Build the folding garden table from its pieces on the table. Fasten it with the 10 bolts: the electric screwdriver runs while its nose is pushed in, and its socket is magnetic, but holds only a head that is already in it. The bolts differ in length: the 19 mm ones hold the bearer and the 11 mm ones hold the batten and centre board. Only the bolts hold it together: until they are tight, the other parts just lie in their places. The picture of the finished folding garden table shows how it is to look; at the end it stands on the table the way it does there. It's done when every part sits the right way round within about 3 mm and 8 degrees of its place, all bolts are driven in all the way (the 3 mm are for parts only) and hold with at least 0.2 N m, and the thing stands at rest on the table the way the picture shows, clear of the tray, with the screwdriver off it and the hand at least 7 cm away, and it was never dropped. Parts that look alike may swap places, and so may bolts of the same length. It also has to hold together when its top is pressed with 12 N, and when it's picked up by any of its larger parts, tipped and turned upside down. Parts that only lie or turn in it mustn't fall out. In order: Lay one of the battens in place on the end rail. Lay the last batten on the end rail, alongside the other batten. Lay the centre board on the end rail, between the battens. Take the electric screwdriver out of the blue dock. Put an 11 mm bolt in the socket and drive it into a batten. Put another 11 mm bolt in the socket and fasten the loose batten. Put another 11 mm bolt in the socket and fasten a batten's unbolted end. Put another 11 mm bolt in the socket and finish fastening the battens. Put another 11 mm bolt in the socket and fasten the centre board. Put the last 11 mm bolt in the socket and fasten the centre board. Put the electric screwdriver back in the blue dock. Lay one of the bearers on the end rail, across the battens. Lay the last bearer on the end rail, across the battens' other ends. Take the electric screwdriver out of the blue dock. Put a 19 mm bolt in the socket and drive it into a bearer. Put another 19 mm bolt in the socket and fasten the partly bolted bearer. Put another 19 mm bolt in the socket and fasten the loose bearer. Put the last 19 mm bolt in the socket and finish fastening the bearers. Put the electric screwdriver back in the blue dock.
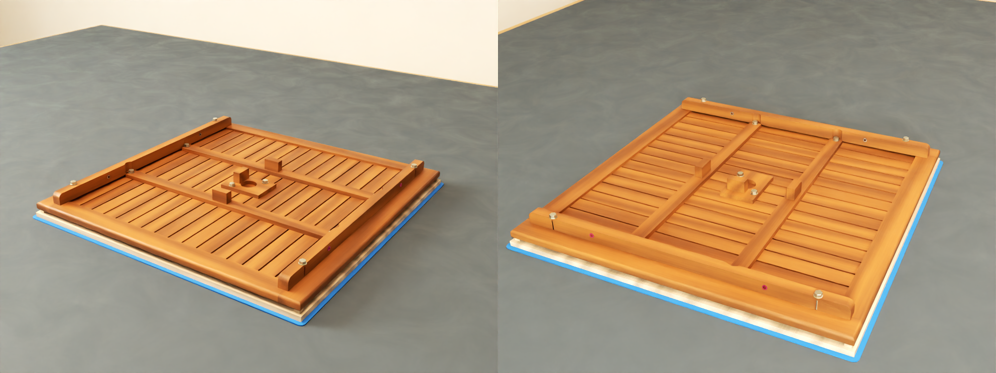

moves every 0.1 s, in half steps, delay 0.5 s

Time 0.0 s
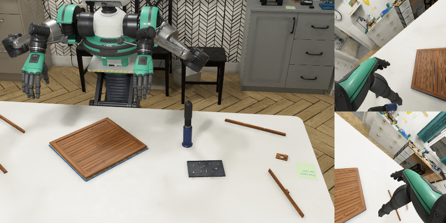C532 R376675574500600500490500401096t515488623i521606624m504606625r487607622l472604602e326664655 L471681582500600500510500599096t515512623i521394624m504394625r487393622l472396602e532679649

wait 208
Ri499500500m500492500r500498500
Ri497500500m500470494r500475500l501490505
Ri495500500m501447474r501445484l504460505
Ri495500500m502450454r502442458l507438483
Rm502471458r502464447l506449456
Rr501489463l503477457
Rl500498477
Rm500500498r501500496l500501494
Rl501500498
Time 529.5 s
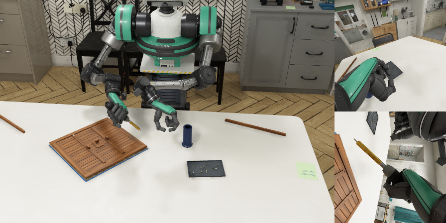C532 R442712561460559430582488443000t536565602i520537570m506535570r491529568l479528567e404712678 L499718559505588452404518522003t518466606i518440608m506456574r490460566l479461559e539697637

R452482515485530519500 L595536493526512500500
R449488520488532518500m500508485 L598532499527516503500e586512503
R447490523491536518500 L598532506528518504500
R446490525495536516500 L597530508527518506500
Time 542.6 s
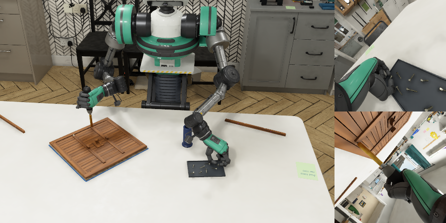C532 R394715616401504510490518402000t536565602i520537570m505535571r491529568l479528567e413724710 L552755551510599495411511543003t518466606i518440608m506456574r490460566l479461559e567698638

Ri500506485
Rr499511483
Lt500503501
hold
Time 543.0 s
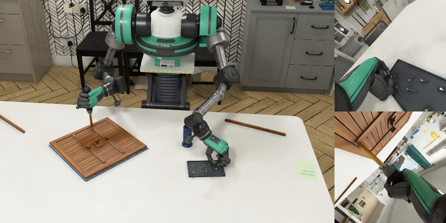C532 R394715616401504510491518402000t536565602i520537570m505535570r491529567l479528567e413724710 L552755551510599495411511543003t518466606i518440608m506456574r490460566l479461559e567698638

R503508499 Lt500502501
Rt498505498
hold
Lt499501500
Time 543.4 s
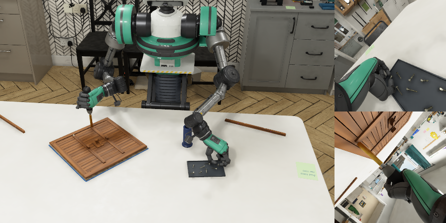C532 R394715616401504510491518402000t536565602i520537570m505535570r491529567l479528567e413724710 L552755551510599495411511543003t518466606i518440608m506456574r490460566l479461559e567698638

R501508498
hold
Lt500501500
hold
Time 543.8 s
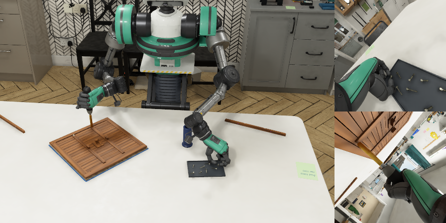C532 R394715616401504510491518402000t536565602i520537570m505535570r491529567l479528567e413724710 L552755551510599495411511543003t518466606i518440608m506456574r490460566l479461559e567698638

R503508499r498511483 Li500501500
Rt498506496 Lt501497500i501503499m500500498r500500498l500500499
Lt501496499i501504498m500500497r500500497l501500497
Lm500500497r500500497
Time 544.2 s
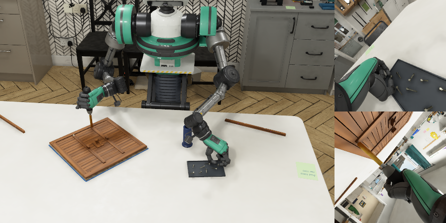C532 R394715616401504510491518402000t536565603i520537570m505535570r491529567l479528567e413724710 L552755551510599495411512543003t517467606i518440608m506456574r490460566l479461559e567698638

Ri501506486 Lm500500497r500500497l501500497
Lt500500501i500499501m500500497r500500497
Lm500500497l500499498
Rr499511483 Li499498501r500499498
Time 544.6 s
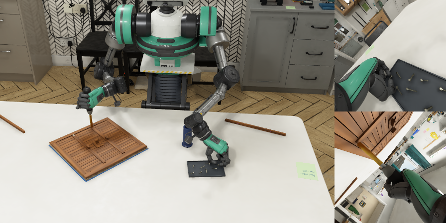C532 R394715616401504510491518402000t536565603i520537570m505535570r491529567l479528567e413724710 L552755551510599495411512543003t517466605i518441607m506456574r490460566l479461559e567698638

Lt499502501i499498501m499500500r500499500l500499500
Lm500500502l500500501
Lr500500502l500500502
Li500498501m500500502
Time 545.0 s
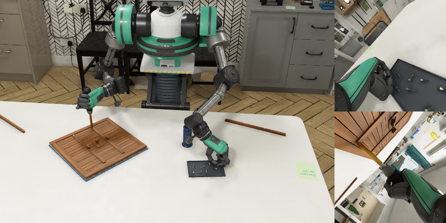C532 R394715616401504510491518402000t536565602i520537570m505535570r491529567l479528567e413724710 L552755551510599495411511543000t518463604i519444606m507456569r490460561l480461555e567699638

Lm500500502r500500502l500500502
Lt500502501m500500502
Rm501508486 Lm500500502r500500502
hold
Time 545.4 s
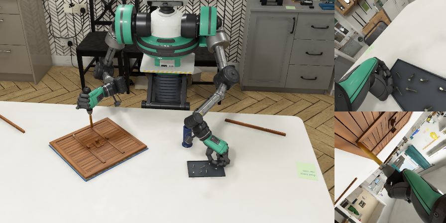C532 R394715616401504510491518402000t536565602i520537570m505535571r491529568l479528567e413724710 L552755551510599495411511543000t518463605i519443606m506456569r490459561l479460555e567698638

Ri500506486 Ll500501501
Rt498506496
Rm500508486
Lm500500501
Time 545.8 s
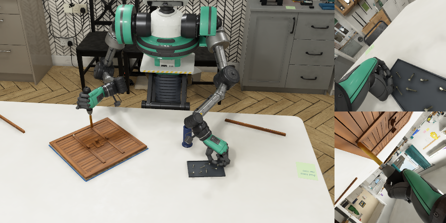C532 R394715616401504510491518402000t536565602i520537570m505535571r491529568l479528567e413724710 L552755551510599495411511543000t518463605i519442606m506456571r490459563l479460557e567698638

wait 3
Lt500499500i500502500m500500499
R503502499 L502502501t500498500i500504500m500500497r499500497l500499498
R503498499 Lt500497500l501499497
R501490498m500508486 Lm500500497r500500497
R501484498r499511483 Lt500498500i500502500m500500497r500500497l501499498
R501476498 Lm500500497l500500498
R502472501 Lt500498500i500502500m500500497r500499497l500500498
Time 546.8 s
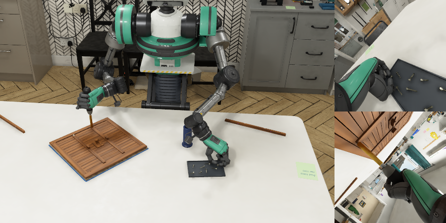C532 R394715616401504510491518402000t536565602i520537570m506535571r491529568l479528567e413724710 L552755551510599495411511543000t518463605i519443606m506456573r491460564l479461558e567699638

R502480501 Lm500500497l500500498
R500488500 Lt501497499i501502499r500499498l500499498
R500494500 Li501503499m500499498r500499498
L500502500l500499499
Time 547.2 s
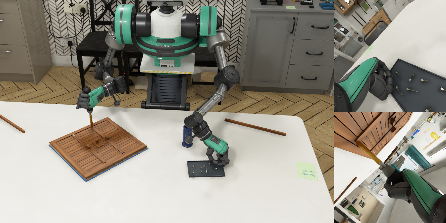C532 R394714616401503510491518402000t536565602i520537570m506535571r491530568l479528567e413724709 L552755551510599495411511543000t517461605i519446606m507456569r490459561l479460555e567699638

Li500503499r500499499
hold
Rt499505497
hold
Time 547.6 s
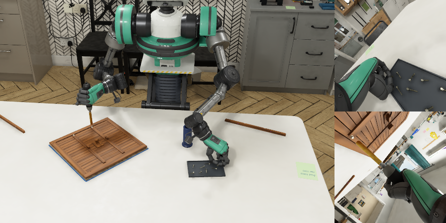C532 R394710616401503510490518402000t536565602i520537570m506535571r491530568l479528567e413724708 L552755551510599495411511543000t517461605i519446607m507456565r490459558l479459552e567699638

Rm499508486
hold
Rt498505497 L500500500
L500496500e505494496
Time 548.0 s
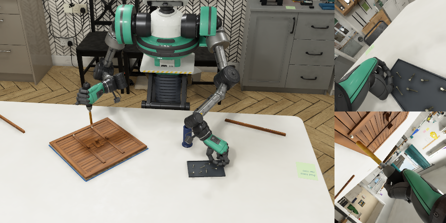C532 R394710616401503510490518402000t536565602i520537570m506535571r491530568l479528567e413724708 L552755551510599495411511543000t518461605i519447607m507455564r490458556l478459552e567699638

Re495498497 L500492500
L500488500t500496499
L500486500
L500484500i500502499
Rm500508485 L500500500i500503499
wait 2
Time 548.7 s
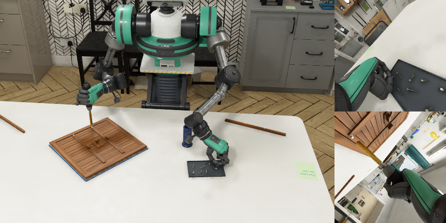C532 R394710616401503510490518402000t536565602i520537570m505535571r491530568l479528567e413724708 L552754551510599495411511543000t518460605i519448607m507455564r490458556l478459552e568698638

Lt501497499
hold
hold
Lt500497498
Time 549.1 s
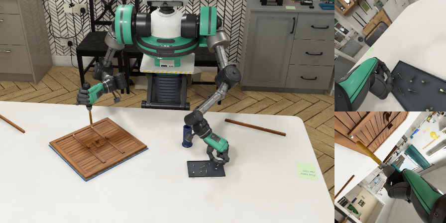C532 R394710616401503510490518402000t536565602i520537570m505535571r491530568l479528567e412724708 L552752551510599495411511543000t518459605i519448607m507455564r490458556l478459552e568697638

Rl498512480
Rm500508485
hold
hold
Rt497505497
hold
Rl499513481
hold
Rt498505497
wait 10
Lt500499499i500501499m500500502r500500501l500500501
L502498501t500503500i500497500r500501504
Rr498511484 Lt500506501i499493501m500500506r500502508l500501504
Lt500506501m500501505l501502507
Lm500500503
Rt499505497 Li500498500m500500502r500500502l501501503
Rl498513481 Lm500500502r500500502l500500501
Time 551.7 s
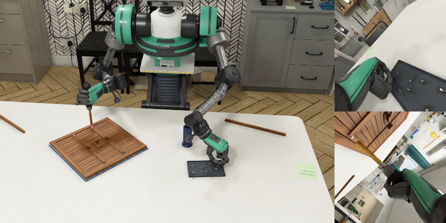C532 R394710616401503510490518402000t536565602i520537570m505535570r491530568l479528567e412724708 L552753551510599495411511543000t518459606i519448607m507455564r490458557l478458552e568697638

hold
Lm500500502
L500498500m500500503
Rr499511483 L502490501
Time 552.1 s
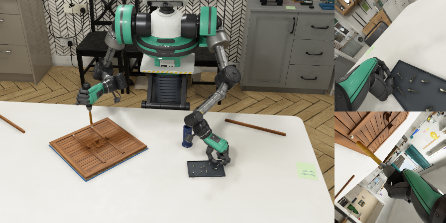C532 R394710616401503510490518402000t536565602i520537570m505535570r491530568l479528567e412724708 L552753551510599495411511543001t517465606i518441608m507456570r490460564l479460558e568697638

L502478501
Rm501508485 L502468501
L500464500
L500470500
L499478502
hold
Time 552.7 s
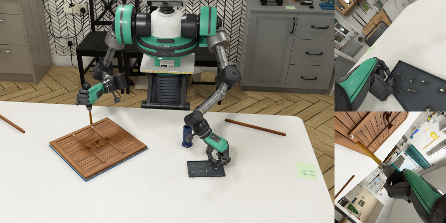C532 R394710616401503510490518402000t536565602i520537570m505535570r491530568l479528567e412724708 L552752551510599495411511543003t517466606i518440608m507456574r490460566l479461559e568697638

Rt498505497m500508485 L502496501
hold
hold
hold
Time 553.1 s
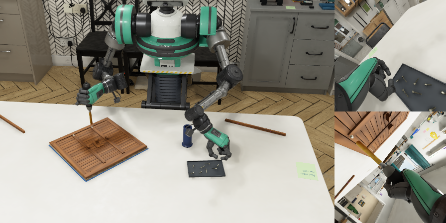C532 R394710616401503510490518402000t536565602i520537570m506535570r491530568l479528567e412724708 L552746551510599495411511543003t517466606i518440608m507456574r490460566l479461559e570696637

hold
Ri499506485m499508485
hold
hold
Rt498504498
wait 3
Ri500506486
hold
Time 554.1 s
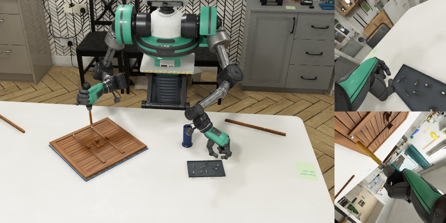C532 R394710616401503510490518402000t536565602i520537570m505535570r491530568l479528567e412724708 L552745551510599495411511543003t517466606i518440608m507456574r490460566l479461559e571696637

Rt498505497
Rm500508485
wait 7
Rm501507485
Ri501506485
hold
hold
hold
Rm500508485
hold
hold
Ri500506486
hold
hold
Rm499508485
hold
hold
hold
Rr499510483
hold
hold
Rm500508485
hold
hold
hold
L500502500500504500500
L500506500500510500500
L500514500500518500500
L498522499500524500500
Rt498505496 L497526498500530500500
L498526499500530500500
L498522499499524502500
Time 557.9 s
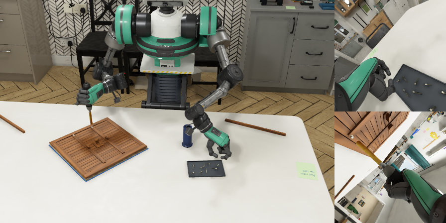C532 R394710616401503510490518402000t536565602i520537570m505535570r491530568l479528567e412724708 L552745551510599495411511544003t517466606i518440608m507456574r490460566l479461559e571696637

L501520498499514502500
Rt498505498 L501516498
L501512498498502499500
L500508500
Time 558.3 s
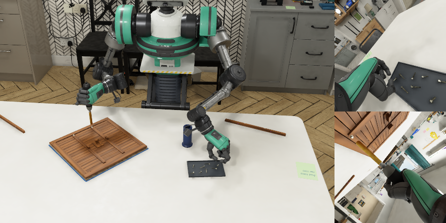C532 R394710616401503510490518402000t536565601i520537570m505535570r491530568l479528567e412724708 L551750551510599494421511560003t517466606i518440608m507456574r490460566l479461559e574698640

Rt498505497 L501506503
Ri499506486 L501508503
hold
hold
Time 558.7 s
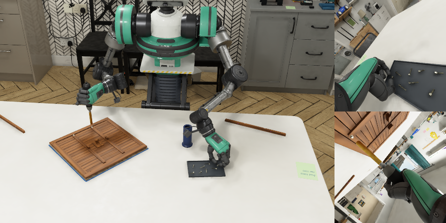C532 R394710616401503510490518402000t536565601i520537570m505535570r491530568l479528567e412724708 L552754550508599493426511566003t517466606i518440608m507456574r490460566l479461559e577699642

hold
hold
hold
Ri500506486 Lt500501501
hold
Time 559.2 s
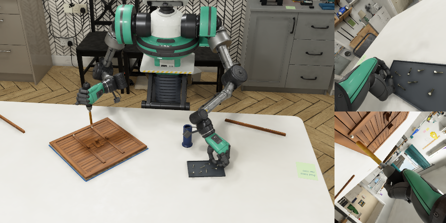C532 R394710616401503510490518402000t536565602i520537570m505535570r491530568l479528567e412724708 L551754550509599492426511567002t518465606i518440608m507456574r490460566l479461559e577699642

Lt500502501
Lt500499500i500502500
Rm501508486 L501508503t500496500i500505500
hold
Li501505500
Rm500508486 Li500505500
Lt499500501i500504500
Lt499502501i500501500
Lt500499499i501502498m500500499r500500499
Lt500497498i501503498m500500497r500500497l500500497
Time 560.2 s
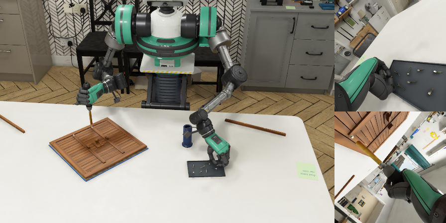C532 R394710616401503510490518402000t536565602i520537570m506535570r491530568l479528567e412724708 L551755550508599492426511567000t518463606i518443608m507456574r490460566l479461559e577699642

Ll501500497
Li500504498m500500497r500500497
Ri501506486 Lm500500497r500500497l501499498
Lm500500497l500500498
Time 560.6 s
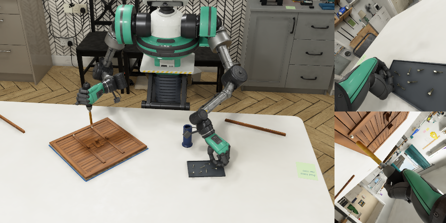C532 R394710616401503510490518402000t536565602i520537570m506535570r491530568l479528567e412724708 L551755550509599492426512567000t518461606i519447608m507456574r490460566l479461559e577699642

Lm500500497r500500497l500500498
Rm499508486 Lm500500497r500500497l500500498
Lm500500497l500499498
Lm500500497r499499498l500499498
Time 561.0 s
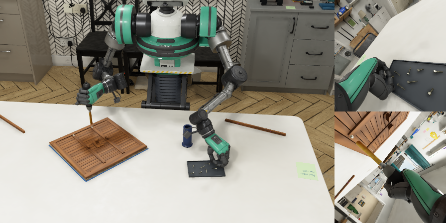C532 R394710616401503510490518402000t536565602i520537570m506535570r491530568l479528567e412724708 L551755550509599492426512567000t518461605i519447608m507456571r490460563l479461557e577699642

Ri500506486r498510482
Lm500499498r500499499l500499499
Lr500499499
hold
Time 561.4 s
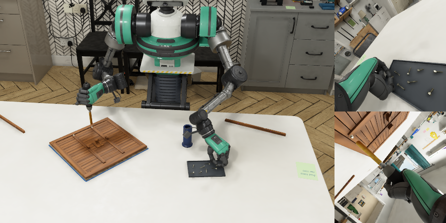C532 R394710616401503510490518402000t536565602i520537570m505535570r491530568l479528567e412724708 L551755550509599492426512567000t518461606i519447608m507456567r491460559l479460554e577699642

Rm500508486 Lr500499499
L501500503
Rr499510483 L501496503t501497499
L502492501
L502486501t501496498e508490495
L502482501
L502480501
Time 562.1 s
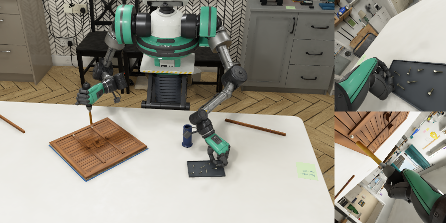C532 R394710616401503510490518402000t536565602i520537570m505535570r491529567l479528567e412724708 L551755550509599492426512567000t518461606i519447608m507455563r490458557l478458552e577699642

L500480500
L498482499
L500486500
hold
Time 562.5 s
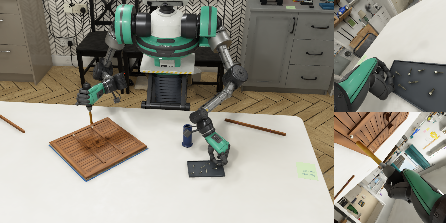C532 R394710616401503510490518402000t536565602i520537570m505535570r491529567l479528567e412724708 L551753551509599492426512567000t518461606i519448608m507455563r490458557l478458552e577699642

hold
hold
Lt500496498
Rr499511483
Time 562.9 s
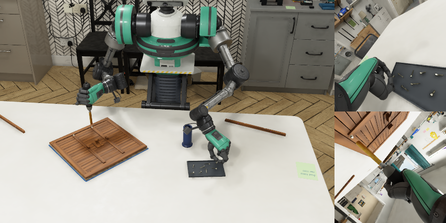C532 R394710616401503510490518402000t536565602i520537570m505535570r491529567l479528567e412724708 L551750551509599492426512567000t518461606i519448608m507455563r490458557l478458552e579697641

hold
hold
L500498500
Rm501508486
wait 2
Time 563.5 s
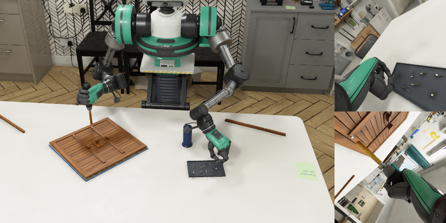C532 R394710616401503510490518402000t536565602i520537570m505535570r491529567l479528567e412724708 L552749551509599492426512567000t518461606i519448608m507455563r490458557l478458552e579697641

Rm500508486
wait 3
Ri499507486l499513482
hold
Li501503499
hold
Rm499508486
Ri500506486l498512481
hold
Lt501495497
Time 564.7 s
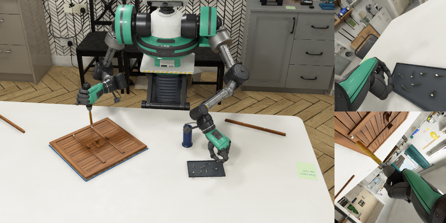C532 R394710616401503510490518402000t536565602i520537570m506535570r491530568l479528567e412724708 L552749551509599492426512567000t518461606i519448608m507455563r490458557l478458552e579697641

hold
hold
hold
R500496500m500508486 L499498502
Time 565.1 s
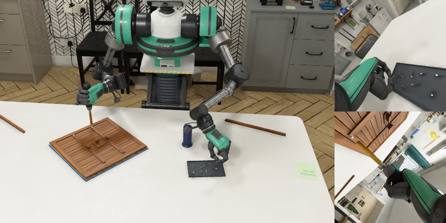C532 R394710616401503510490518402000t536565602i520537570m505535570r491530568l479528567e412724708 L552749551509599492426512567000t518461606i520448608m507455563r490458557l478458552e579697641

R500494500 L495494504501500503500
R501488503 L488486507500500504500
R501484503 L479476510498502506500
R503478499 L468466513499502509500
R506470494498496496500 L456456519499502513500
R514466485495492492500i501506486 L446448525497504515500
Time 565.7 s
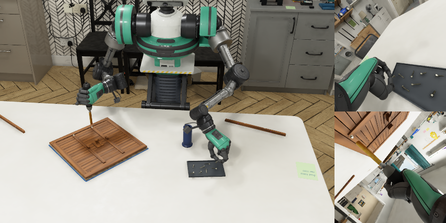C532 R394710616401503510490518402000t536565602i520537570m505535570r491530568l479528567e412724708 L551749551509599492426512567000t518461606i520448608m507455563r490458557l478458552e579697641

R528470471493486486500 L442444527496504517500
R543476459489480481500 L440444526496504517500i500503499
R551482450488474478500 L439448527497504519500e498496496
R554484447486472477500 L442454527495504518500
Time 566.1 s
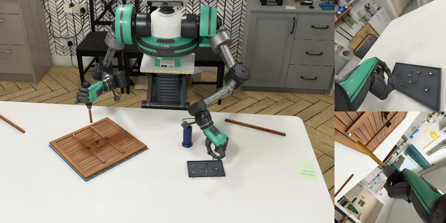C532 R394707616401503510490518402000t536565602i520537570m505535570r491529568l479528567e412724707 L547745552505600492426509567000t518461606i520448608m507455563r490458557l478458552e580697641

R556486443486470477500 L445460526495504518500
R556486443487470475500 L446468525496506517500
R555488445489468476500m501508485 L446474525496506517500
R554490447491468477500i500506486 L449478524494504517500
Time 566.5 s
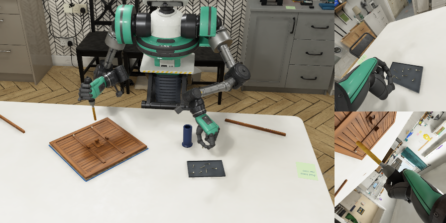C532 R399702611401511501500514401000t536565602i520537570m505535570r491529568l479528567e415725702 L536734557493599489427503569000t518461606i520448608m507455563r490458557l478458552e580697642

R555492445492468478500 L451484523494504517500
R555494445494468477500 L457488522494504517500
R556496443495466478500 L458492521494502517500
R554500442496466476500m500508486 L460494522491502518500e501512510
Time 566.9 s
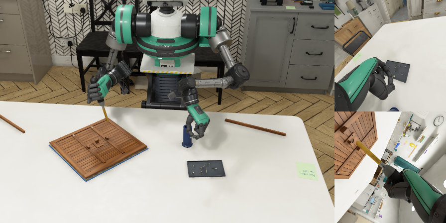C532 R410700598405525481521504402000t536565602i520537570m505535570r491529567l479528567e419726696 L524726562481597486430496571000t518461606i519448608m507455563r490458557l478458552e579698642

R552502441498466477500 L463496521491502518500
R549504439501466477500l499513480 L468500520491502518500
R549506439502466478500 L471502519494502517500
R551510440504466476500 L473502516493502515500
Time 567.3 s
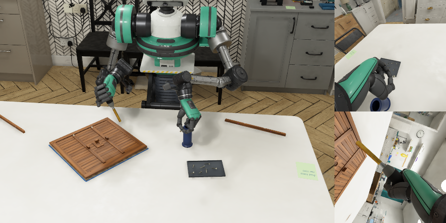C532 R421699586416537460541494409000t536565602i520537570m506535570r491529567l479528567e421725691 L513722567469594483433491573000t518461606i519448608m507455563r490458557l478458552e577700643

R551512443505466477500t499506497m499508486r499511484 L480500513494502513500
R550514444508468477500 L484500511495500511500
R549514446511468476500 L490498508497500508500
R549516446511468476500t498506496 L494500506498500503500
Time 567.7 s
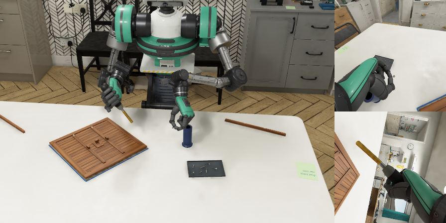C532 R433700574433547442559486420000t536565602i520537570m506535570r491529567l479528567e422724684 L505722571458588478435488575000t518461606i519448608m507455563r490458557l478458552e577703645

R550516444511468476500
R551518443512470474500 L499500502
R549518443514472475500
R546520444514472475500
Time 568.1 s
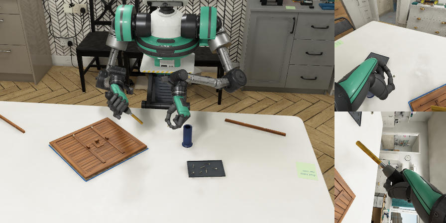C532 R444702561455558432572479434000t536565602i520537570m505535570r491530568l479528566e421720676 L501722573450583475437485576000t518461606i519448608m507455563r490458557l478458552e578706648

R548522445515472474500l498512481
R547522449515474474500e520452444
R544520457512476477500r498511484e514452449
R539518473510482480500e508458462
